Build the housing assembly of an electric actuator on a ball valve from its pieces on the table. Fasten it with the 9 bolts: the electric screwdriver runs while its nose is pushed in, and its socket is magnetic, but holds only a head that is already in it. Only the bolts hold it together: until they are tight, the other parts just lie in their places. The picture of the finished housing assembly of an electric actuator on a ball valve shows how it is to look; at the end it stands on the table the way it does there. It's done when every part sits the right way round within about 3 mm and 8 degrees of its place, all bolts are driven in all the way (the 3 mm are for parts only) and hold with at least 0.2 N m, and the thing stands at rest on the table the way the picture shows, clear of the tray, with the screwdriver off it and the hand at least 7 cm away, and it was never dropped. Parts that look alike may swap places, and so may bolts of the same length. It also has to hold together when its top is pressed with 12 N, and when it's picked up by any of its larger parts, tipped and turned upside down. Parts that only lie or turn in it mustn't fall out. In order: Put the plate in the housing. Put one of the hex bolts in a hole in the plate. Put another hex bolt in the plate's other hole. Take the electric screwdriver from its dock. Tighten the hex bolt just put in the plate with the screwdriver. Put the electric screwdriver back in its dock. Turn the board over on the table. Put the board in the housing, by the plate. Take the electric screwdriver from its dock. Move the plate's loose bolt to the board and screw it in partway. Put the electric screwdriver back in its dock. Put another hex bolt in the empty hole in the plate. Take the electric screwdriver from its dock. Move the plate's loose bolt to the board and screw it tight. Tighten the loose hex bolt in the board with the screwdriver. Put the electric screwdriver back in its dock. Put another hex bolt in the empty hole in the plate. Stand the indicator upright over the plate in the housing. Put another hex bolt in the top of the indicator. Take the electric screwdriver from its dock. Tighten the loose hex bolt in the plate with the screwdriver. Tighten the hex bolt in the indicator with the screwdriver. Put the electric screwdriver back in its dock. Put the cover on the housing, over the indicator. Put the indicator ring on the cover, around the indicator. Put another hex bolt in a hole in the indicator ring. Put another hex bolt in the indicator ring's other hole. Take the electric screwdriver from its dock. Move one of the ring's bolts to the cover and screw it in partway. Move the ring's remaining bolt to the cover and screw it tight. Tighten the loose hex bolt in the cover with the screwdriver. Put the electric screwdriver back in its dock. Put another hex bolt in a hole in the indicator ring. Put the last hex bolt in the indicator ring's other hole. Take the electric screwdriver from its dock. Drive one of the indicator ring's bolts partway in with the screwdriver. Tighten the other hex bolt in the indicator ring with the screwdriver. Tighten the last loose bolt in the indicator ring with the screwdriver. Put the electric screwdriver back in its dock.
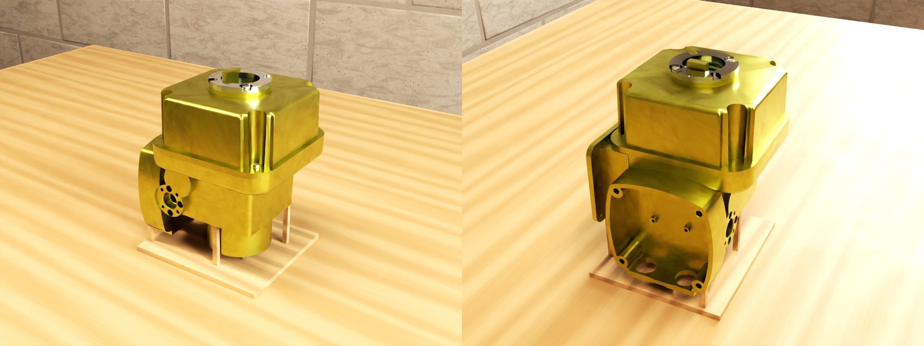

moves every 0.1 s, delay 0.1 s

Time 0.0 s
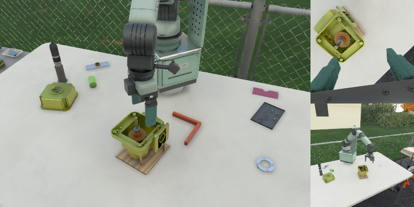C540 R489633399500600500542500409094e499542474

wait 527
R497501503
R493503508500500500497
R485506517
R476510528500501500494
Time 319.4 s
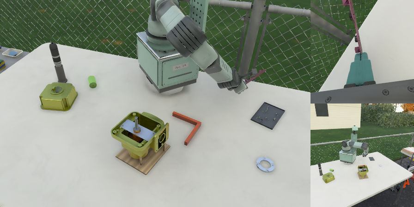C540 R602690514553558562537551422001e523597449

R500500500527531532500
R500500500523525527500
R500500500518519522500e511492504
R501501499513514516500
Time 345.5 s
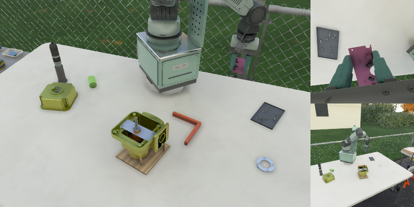C540 R579648477499600501406499535041e510546470

R471501460500519500500
R471500461500520500500
R470499463500520500500
R469499468500519500500
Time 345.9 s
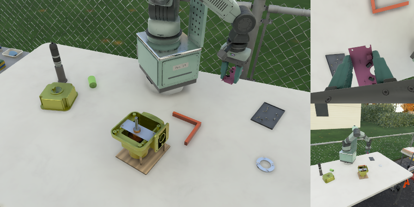C540 R567648461500600501420500560041e498546471

R467500471500519500500
R464500472499520500500e477498508
R461500474499520500500
R458500478499519500500
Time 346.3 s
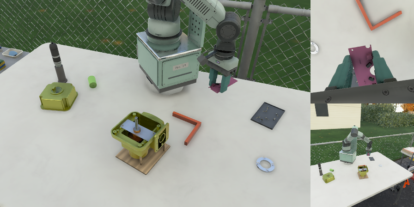C540 R553648449500600500440500580041e489545474

R456500481500519500500
R455499483500519500500
R454499484499519500500e477497514
R454500484499520501500
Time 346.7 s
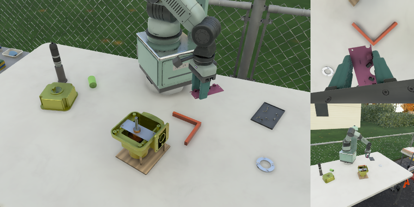C540 R534648440501600500465500594041e479543480

R454500484499520500500
R455499484500519500500
R455499485500519500500
R455500485500520501500
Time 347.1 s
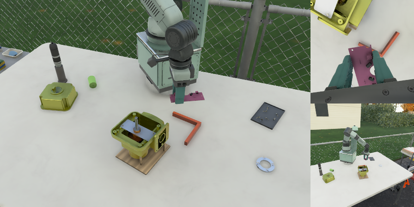C540 R515647434501600499492501600041e471542485

R456500484499520501500
R456501482499519500500e484506505
R455501481499519500500
R455501481499520500500
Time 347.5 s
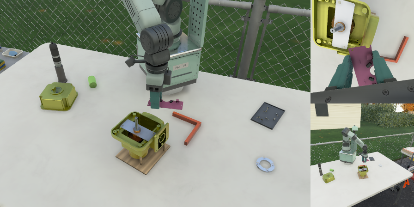C540 R497647427500600498521502598041e465543488

R455500482499520501500
R457504483499519501500
R462511484499518501500
R477524490500512500500
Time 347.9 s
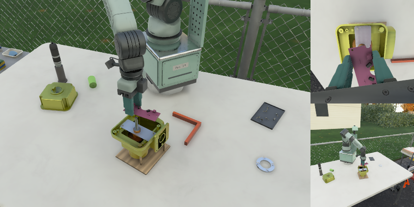C540 R478648420499600497547503588041e460547489

R491535497500506500500
R499536500
R501531500
R502522500e496513492
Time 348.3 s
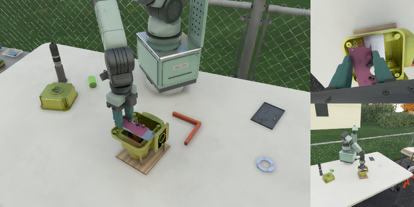C540 R472660417498600498558503582041e457554483

R501514500
R500506500
R500502500
hold
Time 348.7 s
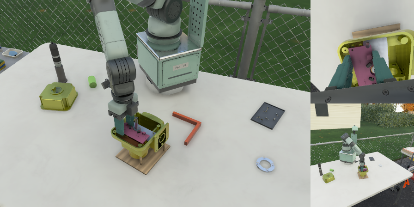C540 R472667417498600497557503582041e456558481

hold
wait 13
R500501500
R499503500
R499504500
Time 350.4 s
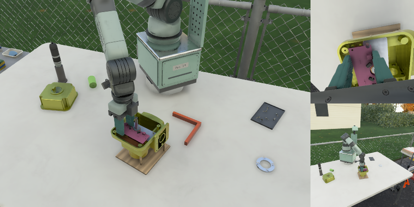C540 R472668417498600497557503582041e456558481

R500503500
hold
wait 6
R500501500
hold
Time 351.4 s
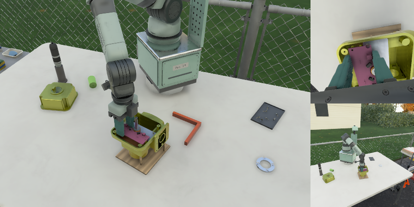C540 R472669417498600497557503582041e456558480

R500501500
R500501500
hold
R500501500
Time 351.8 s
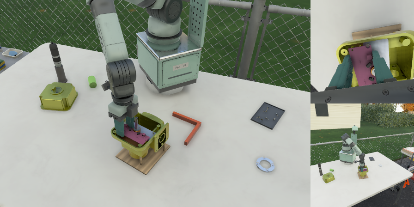C540 R472669417498600497557503582041e456559480

hold
R500502500
R500501500500500500500
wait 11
Re514491496
R500501500500500500514
R500501500500500500509
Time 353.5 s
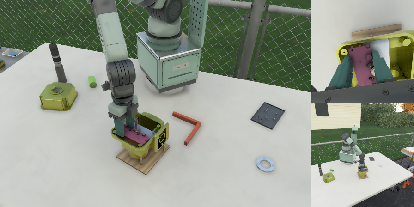C540 R472669417499600497557503582041e458558480

hold
R499501501
hold
hold
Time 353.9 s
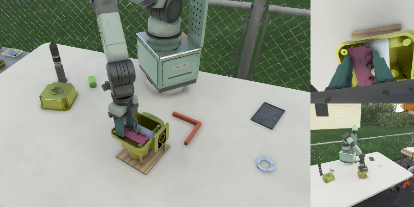C540 R472669417499600497557503582048e459557479

hold
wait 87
R500498500
R500493500
R500486500
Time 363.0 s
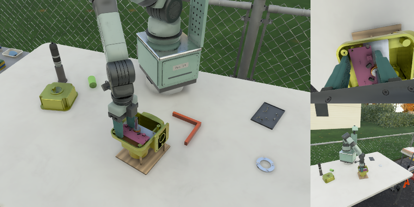C540 R472669418499600497557503582050e459557479

R500475500
R499465500500499500500
R496457503501496502500
R493454509503493504500
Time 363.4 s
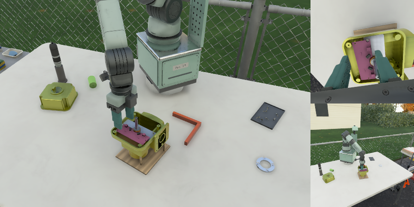C540 R471657418498600497556503583050e460551483

R488456516504490506500
R481463522504489507504
R473476531504489507500
R467489539504491506500
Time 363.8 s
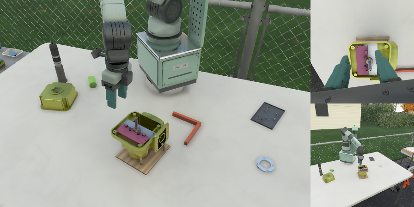C540 R465640425490599501544504590052e463541493

R464496544503492505500
R465499543503492505500
R465501543503492505500e498487530
R464501544502492505500
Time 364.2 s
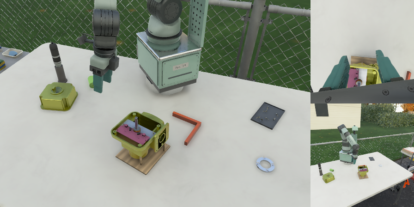C540 R451638443482598504532502595054e463534506

R464501546502492506500
R466500545502492506500
R465500545502493505500
R464501545501493504500
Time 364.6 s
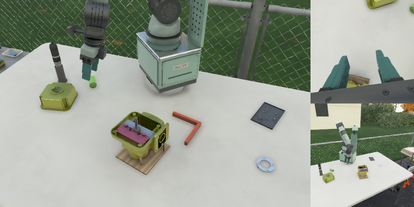C540 R436639462474596503521502598054e465528518

R464501545501495503500
R465500543501498502500e499497525
R464500543501501500500
R465500543500504498500
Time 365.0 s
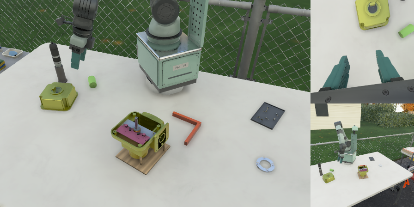C540 R421639481470595503515501599054e466526529

R467500542499507496500
R467500543499509494500
R467500544499510493500
R467499546499511493500
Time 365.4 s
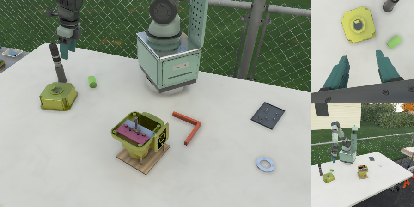C540 R408639498478597505525501597054e462527540

R468498546499511494500
R468498545498511494504
R469499543498511494500e484516530
R468500544498511493500
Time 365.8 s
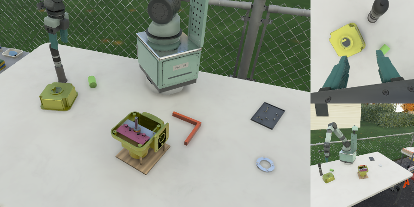C540 R394638518488599505540501592058e457531551

R469500542497510494500
R472501537497510495500
R478506529498509495500
R485512519498507496500
